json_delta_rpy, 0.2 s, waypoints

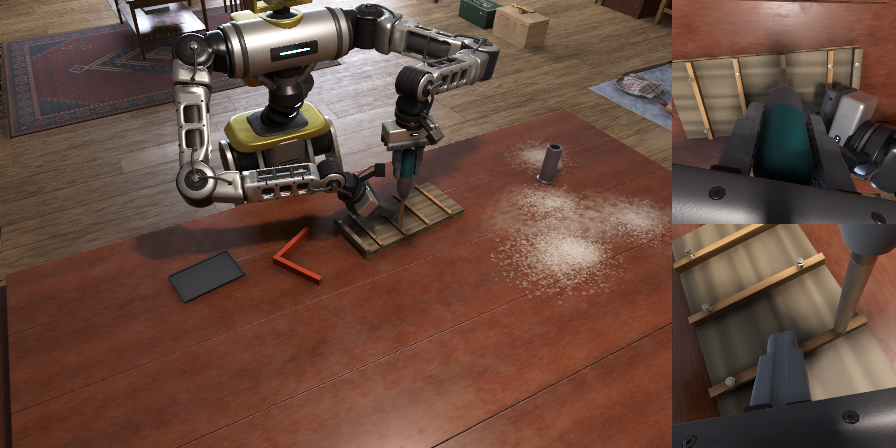R 372 126 42, 10 71 -70, 99 -14 0, 0. L 422 131 199, 0 0 -100, -18 -98 0, 34. Base. Camera 1241 -427 880, -69 32 -65, 43 90 -1

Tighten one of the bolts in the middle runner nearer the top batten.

{"right": {"position": {"x": -0.1, "y": -1.4, "z": -5.7}, "rotation": {"roll": -0.7, "pitch": 0.2, "yaw": -0.1}}, "left": {"position": {"x": 0.2, "y": 0.2, "z": -4.3}, "rotation": {"roll": 0.0, "pitch": 0.1, "yaw": 0.0}, "grip": 0.00}, "base": {"forward": -0.2, "left": 0.0, "turn_left": 0.0}}
